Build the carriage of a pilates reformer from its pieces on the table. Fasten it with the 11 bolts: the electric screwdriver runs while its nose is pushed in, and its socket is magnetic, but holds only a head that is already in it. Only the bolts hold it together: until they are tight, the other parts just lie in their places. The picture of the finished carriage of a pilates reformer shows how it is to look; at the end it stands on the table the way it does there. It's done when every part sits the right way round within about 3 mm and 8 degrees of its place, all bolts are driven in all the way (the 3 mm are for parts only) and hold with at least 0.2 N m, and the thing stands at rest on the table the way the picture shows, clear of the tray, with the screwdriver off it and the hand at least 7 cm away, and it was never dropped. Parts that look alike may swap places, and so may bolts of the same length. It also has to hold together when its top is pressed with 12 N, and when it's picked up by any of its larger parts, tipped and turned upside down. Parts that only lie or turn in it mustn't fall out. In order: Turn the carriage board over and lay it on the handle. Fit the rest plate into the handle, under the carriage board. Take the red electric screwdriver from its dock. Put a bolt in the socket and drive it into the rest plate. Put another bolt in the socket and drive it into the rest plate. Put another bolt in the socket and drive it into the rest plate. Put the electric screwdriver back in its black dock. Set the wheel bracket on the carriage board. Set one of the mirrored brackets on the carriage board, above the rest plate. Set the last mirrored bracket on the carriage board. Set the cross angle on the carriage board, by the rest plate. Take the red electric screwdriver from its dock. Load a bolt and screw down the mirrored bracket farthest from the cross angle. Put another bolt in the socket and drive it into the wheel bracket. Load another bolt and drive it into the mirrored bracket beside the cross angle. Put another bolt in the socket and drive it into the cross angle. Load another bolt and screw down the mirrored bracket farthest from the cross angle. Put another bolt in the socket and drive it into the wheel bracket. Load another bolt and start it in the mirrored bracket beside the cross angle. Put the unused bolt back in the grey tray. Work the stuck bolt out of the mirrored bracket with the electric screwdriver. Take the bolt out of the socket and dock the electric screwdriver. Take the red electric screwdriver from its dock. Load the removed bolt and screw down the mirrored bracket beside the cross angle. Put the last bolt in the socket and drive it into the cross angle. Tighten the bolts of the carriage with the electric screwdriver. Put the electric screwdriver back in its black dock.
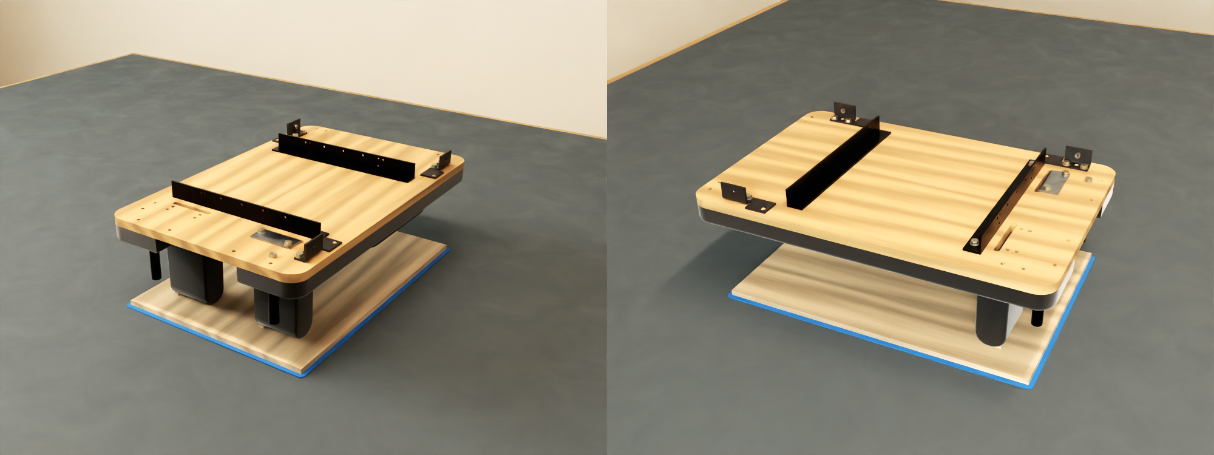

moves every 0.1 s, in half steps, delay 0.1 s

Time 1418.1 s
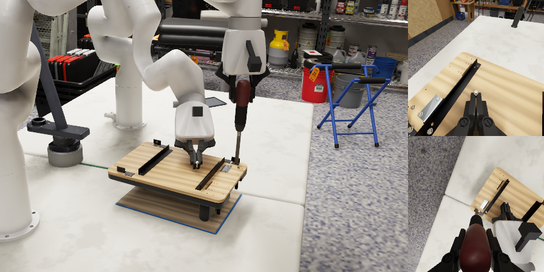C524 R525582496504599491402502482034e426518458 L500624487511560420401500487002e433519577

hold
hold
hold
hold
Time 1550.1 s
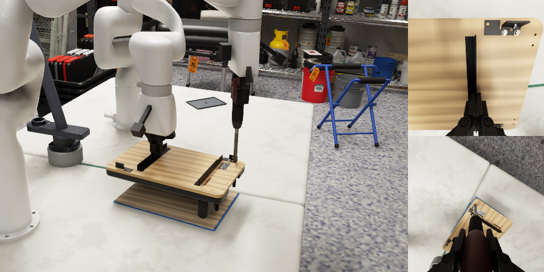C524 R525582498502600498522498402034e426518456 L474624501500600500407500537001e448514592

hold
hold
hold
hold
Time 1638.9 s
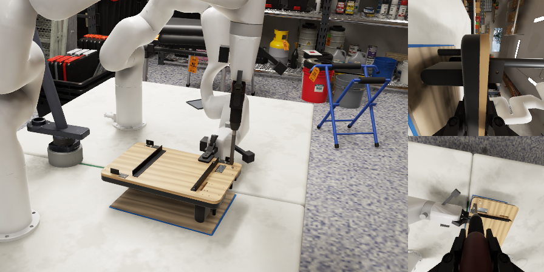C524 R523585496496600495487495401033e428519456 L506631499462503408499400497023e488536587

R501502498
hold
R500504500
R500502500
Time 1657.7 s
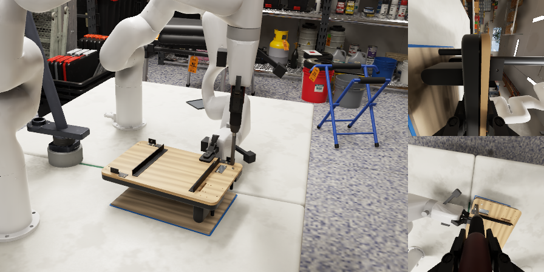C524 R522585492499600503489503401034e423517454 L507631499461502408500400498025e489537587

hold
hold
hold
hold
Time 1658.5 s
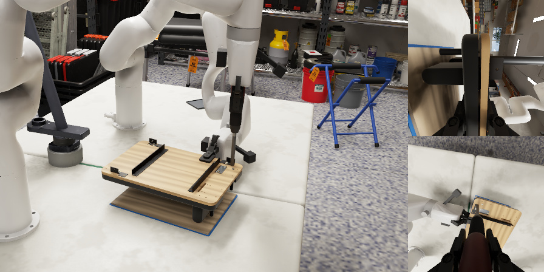C524 R522585492499600503488503401034e423517454 L507631499461502408500400498024e489537587

hold
R497512485512502500500
R496518479514502499500 L496522507
R496518475517502498500 L498524508
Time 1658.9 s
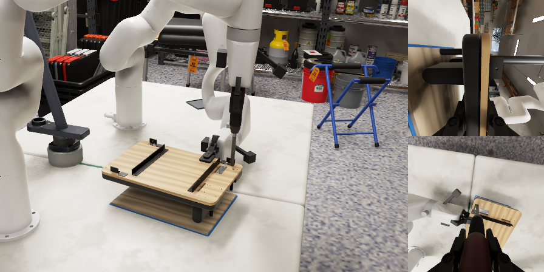C524 R522586491500600505489505401034e422516454 L507631499461502408500400498024e489537587

R496524470522502498500 L497528510
R497524468519502499500 L496528507
hold
hold
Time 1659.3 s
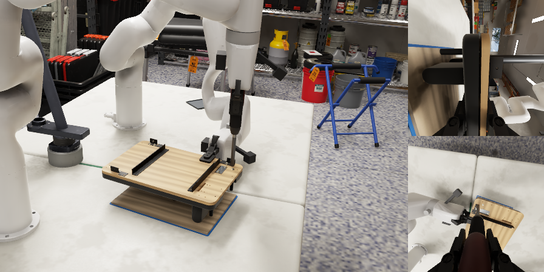C524 R522586490501600509489509401034e420516453 L507632499461501408500400499024e489538587

R496522479
hold
L496526511
hold
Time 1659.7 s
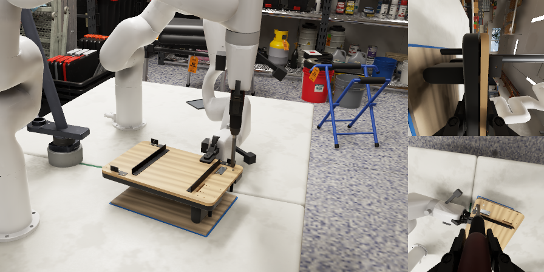C524 R522586490501600509489510401035e420515453 L507632498461501408500400499024e489538587

hold
hold
hold
hold
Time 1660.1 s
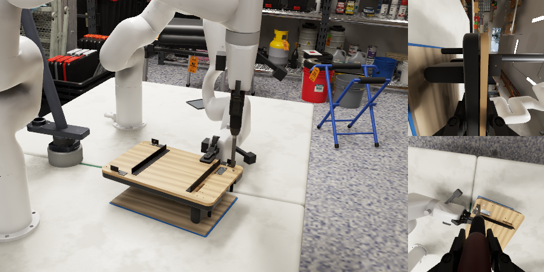C524 R522586490501600509489509401035e420515453 L507632498462501408500400499024e489538587

R494522478513502501500 L496528511
R494524474518502501500 L498530512
R493528473518502501500 L498530512
R492530470516502500500 L498532512
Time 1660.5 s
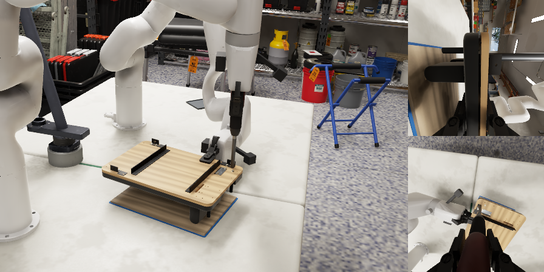C524 R522586489502599513490514401036e418515453 L507632498461501408500400499025e489538587

R494530471515502502500
hold
hold
hold
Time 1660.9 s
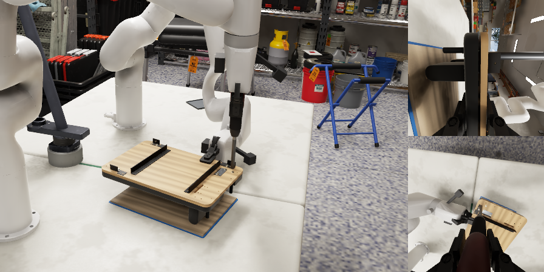C524 R522586488503599514490514402036e418515453 L507632498461501408500400499025e490538587

hold
R492530477
hold
hold
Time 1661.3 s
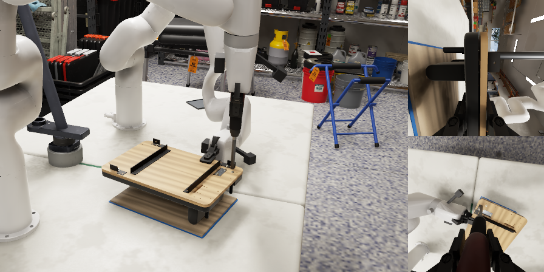C524 R522586488503599515490515402036e417515453 L507632498461501408500400499024e490538587

hold
hold
R494532478514504503500
R491534472517504503500 L497534514
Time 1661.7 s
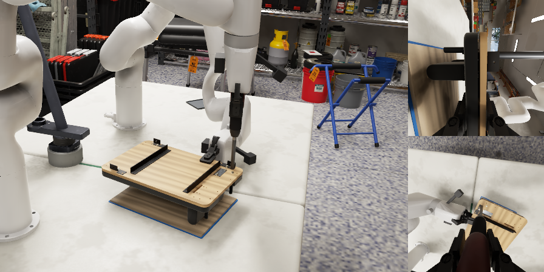C524 R522586488503599515489515402036e418515453 L507632498461500408500400500024e490538587

R491538467520502502500 L498536515
R491538467
hold
hold
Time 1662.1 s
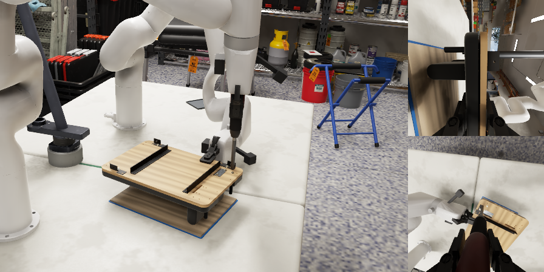C524 R522586487503598518490518402037e417514453 L507632498461500408500400500024e490538587

R493538473514504503500
hold
hold
hold
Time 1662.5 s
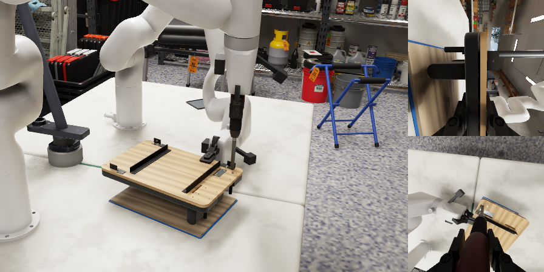C524 R522586486503598519490519402037e417514452 L507632499461500408500400500024e490539587

hold
R491536476 L497536514
L497536514
R491536479510502503500 L497534514
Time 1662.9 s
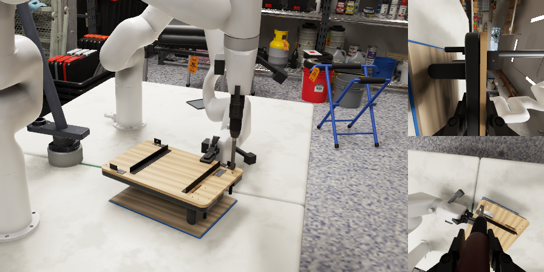C524 R522586486503598519490519402037e416514452 L507632499461500408500400500024e490538587

R493534484504502505500 L497532514
R493530489501502505500 L497530514
R493528492499504506500 L496528511
R493524492497504505500 L496524511
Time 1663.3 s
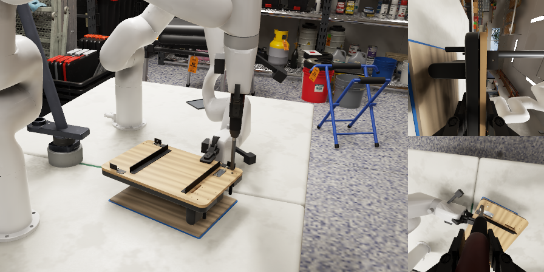C524 R522586488503599515489515402037e417515453 L507632499461501408500400499024e490538587

R495522493496502507500 L497522510
R495518497494502506500 L497518510
R494514499495502504500 L497516510
R495510501494500506500 L497512510
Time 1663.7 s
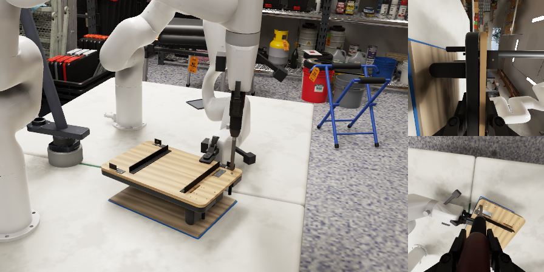C524 R522586489501600508488508401035e420515453 L507632499461502408500400498024e489538587

R496508502494500506500 L496510507
R497506505493500505500 L497506505
R496504507491502504500 L498502503
R498502508490500506500 L498500503
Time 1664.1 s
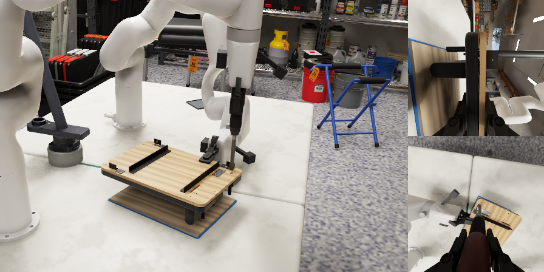C524 R522586490499600500487500401034e423517454 L507632499462503408499400497024e489537587

R499498511490500506500 L496498502
R499498511491500504500 L497496501
hold
R499500506
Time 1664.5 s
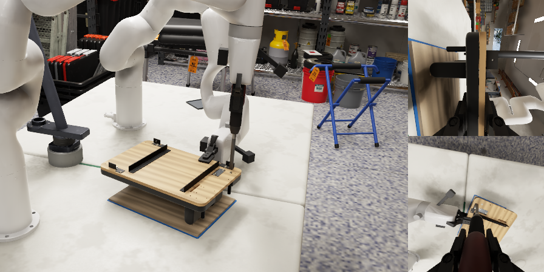C524 R522585491496600495487494401033e426518455 L506632499462504408499400496024e488536587

hold
hold
hold
R500500504
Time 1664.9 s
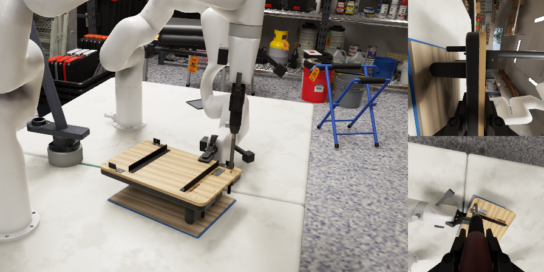C524 R522585491496600494487493401033e426518455 L506632499462503408499400497023e488536587

hold
hold
hold
hold
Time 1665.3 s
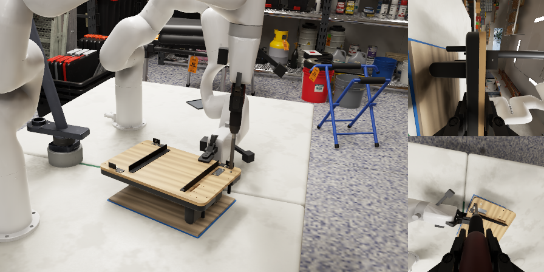C524 R522585492496600494487493401033e426518455 L506632499462503408499400497023e488536587

hold
R500502504
R500500504
R501500503
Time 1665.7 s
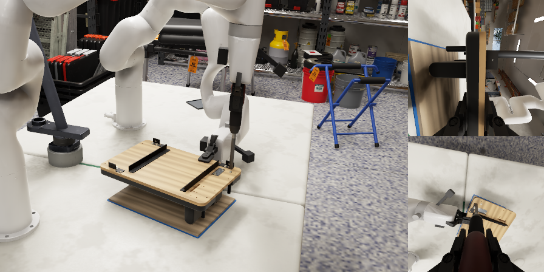C524 R522585492496600494488494401033e426518455 L506631499462503408499400497023e488536587

hold
hold
L502498497
hold
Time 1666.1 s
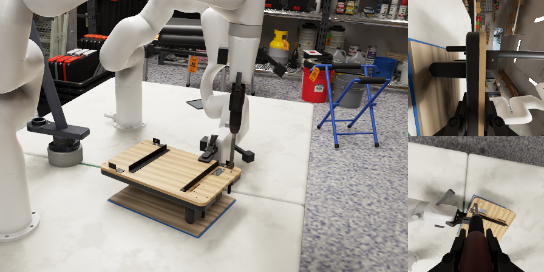C524 R522585492496600494487493401033e426518455 L506631499462504408499400497023e488536587

hold
hold
hold
hold
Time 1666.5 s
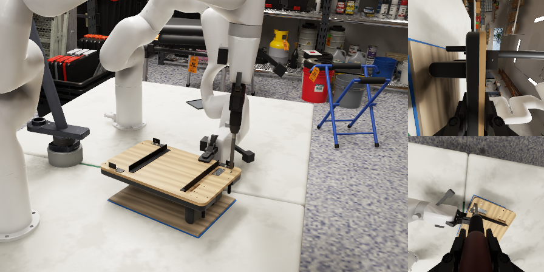C524 R522585492496600494488493401033e426518455 L506631500462503408499400497023e488536587

hold
hold
hold
hold
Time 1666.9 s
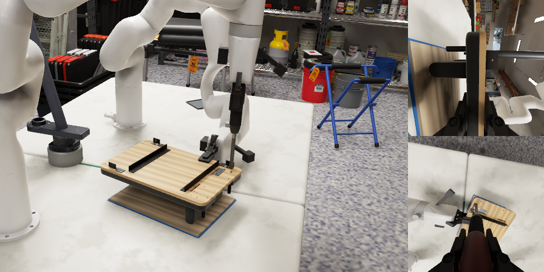C524 R522585492496600493488493401033e426518455 L506631499462504408499400496023e488536587

hold
hold
hold
hold
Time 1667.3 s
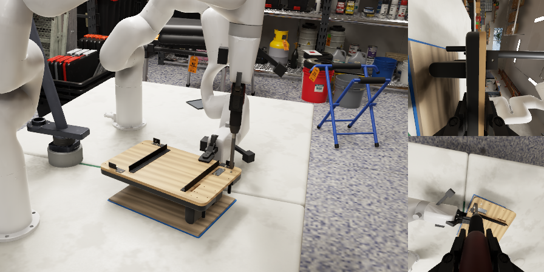C524 R522585492496600494488494401033e426518455 L506631500462504408499400496023e488536587

hold
hold
hold
hold
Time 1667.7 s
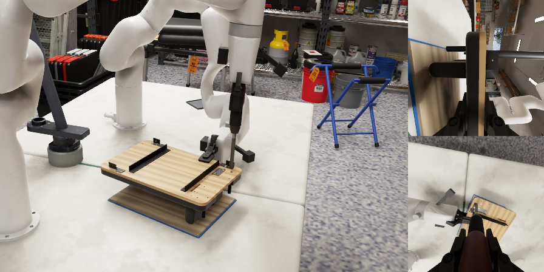C524 R522585492496600494488493401033e426518455 L506632500462504408499400496023e488536587

R501504503
R502502501
hold
R499504502
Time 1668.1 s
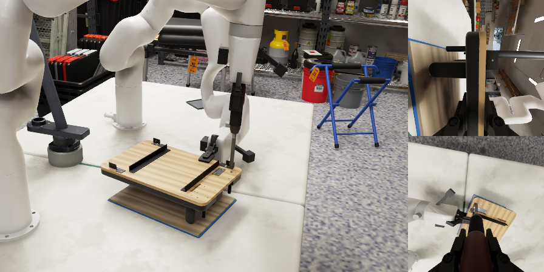C524 R522585492496600494488494401033e426518455 L506632500462504408499400496023e488536587

R499502502
hold
hold
hold
